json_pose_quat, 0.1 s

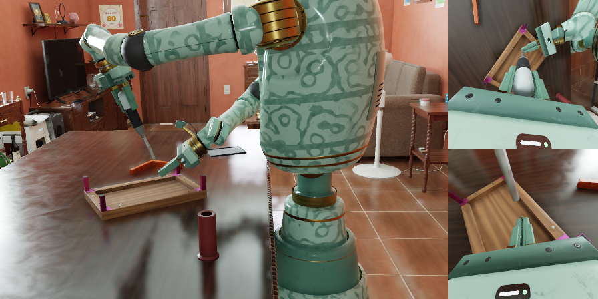R 459 62 58, 73 37 -57, 45 -89 -1, 2. L 535 101 265, -31 -18 -93, -94 23 27, 32. Base. Camera -227 1250 483, 36 -90 -26, -93 -37 -3
{"right": {"position": [0.459, 0.062, 0.058], "rotation": [0.109, -0.863, -0.203, -0.449], "gripper": 0.002}, "left": {"position": [0.535, 0.101, 0.265], "rotation": [0.183, 0.621, -0.762, -0.028], "gripper": 0.032}, "base": [0.000, 0.000, 0.000]}

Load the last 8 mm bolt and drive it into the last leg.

{"right": {"position": [0.459, 0.062, 0.065], "rotation": [0.108, -0.863, -0.203, -0.450], "gripper": 0.000}, "left": {"position": [0.529, 0.097, 0.255], "rotation": [0.189, 0.617, -0.763, -0.028], "gripper": 0.023}, "base": [0.000, 0.000, -0.001]}
